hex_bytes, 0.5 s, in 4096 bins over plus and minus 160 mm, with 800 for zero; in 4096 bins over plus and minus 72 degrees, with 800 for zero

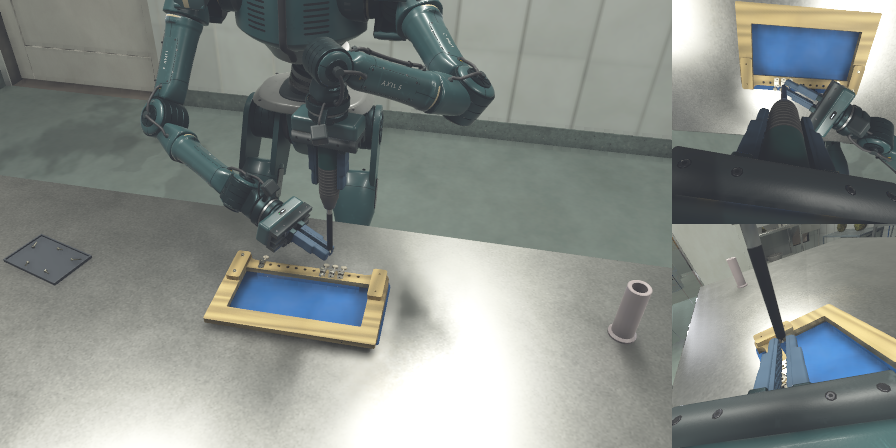R -23 751 904, 80 26 -53, -55 -1 -84, 7. L -13 586 896, 0 100 1, -93 0 36, 35. Base. Camera 832, 0 61 80, 100 0 0

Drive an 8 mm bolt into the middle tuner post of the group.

7F28007DD80080080098E8017FD7EB800800800FE7800800800
